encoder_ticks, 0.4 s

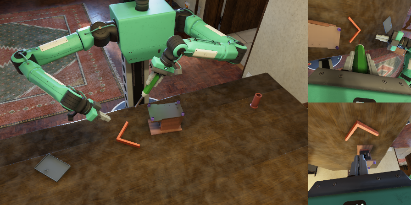R joints 57 80 -62 112 -61 66 -70, 489 -334 186, 5 65 -76, -100 -1 -8, 2. L joints 90 16 -69 102 98 -81 -98, 493 -108 351, -5 -50 -87, -8 -86 50, 29. Torso joints 600. Camera 1303 -425 1096, -65 27 -71, 36 93 2
2699,2960,1344,3328,1349,2798,1254,2,3066,2230,1261,3209,3167,1131,933,29,600

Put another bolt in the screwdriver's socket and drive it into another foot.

2690,2902,1352,3397,1365,2697,1402,0,3066,2230,1262,3210,3167,1132,933,1,601
